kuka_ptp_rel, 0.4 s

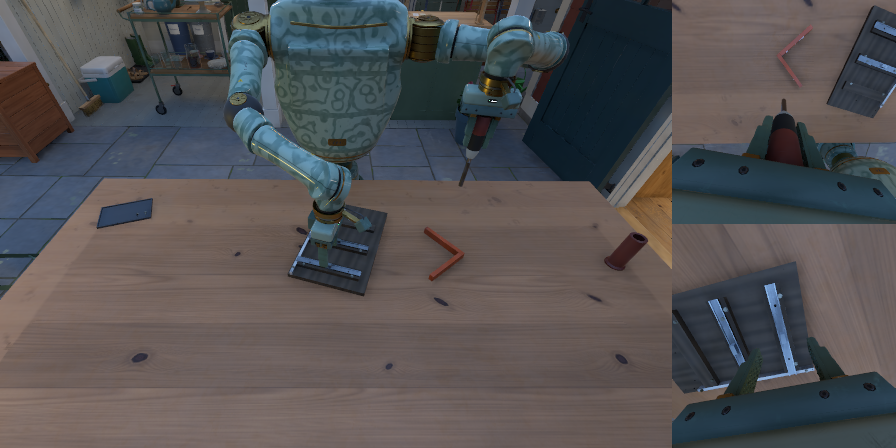R joints 82 2 -86 52 -136 100 -53, 573 -19 86, 0 -1 -100, 96 -29 0, 63. L joints 99 69 -75 119 145 -130 -96, 409 326 298, 0 0 -100, -22 -97 0, 32. Torso joints 308. Base. Camera 1105 -4 690, -72 0 -69, -1 100 1

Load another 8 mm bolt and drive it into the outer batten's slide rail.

R: PTP_REL {A1 -0.06, A2 0.73, A3 0.11, A4 1.01, A5 -0.01, A6 -0.02, A7 0.26}
L: PTP_REL {A1 0.44, A2 -0.40, A3 -0.22, A4 0.33, A5 0.31, A6 -0.24, A7 0.90}
L: GRIP(21.6)
SET_base({forward -5.7, left -23.2, turn_left 0.01})
